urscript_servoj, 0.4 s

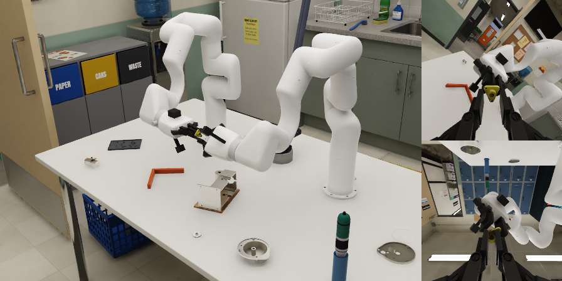R joints 21 5 -12 137 98 85 38, 452 -27 271, 0 100 0, -100 0 0, 11. L joints 42 6 -33 138 99 87 -99, 448 27 268, 0 -100 0, -72 0 69, 27. Camera 1446 1161 953, -61 -67 -42, -73 69 -5
servoj([0.3744, 0.0924, -0.2152, 2.3906, 1.7078, 1.4874, 0.6579]) # right
rq_move(224) # right
servoj([0.7315, 0.1068, -0.5813, 2.4067, 1.7362, 1.5259, -1.7319]) # left
rq_move(177) # left

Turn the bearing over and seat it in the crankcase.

rq_move(239) # right
rq_move(254) # left
